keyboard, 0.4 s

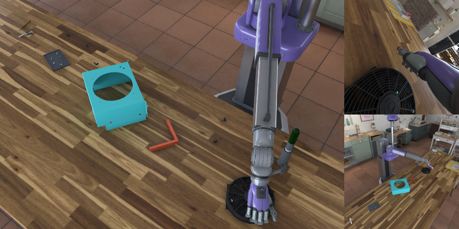R 323 1293 591, -6 100 0, -1 0 -100, 0, tips 64 95 80, 23 88 110, 5 93 116, -13 87 111, -33 77 96. Base. Camera 1344, 0 77 63, 100 0 0

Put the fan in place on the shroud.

> a1 f12
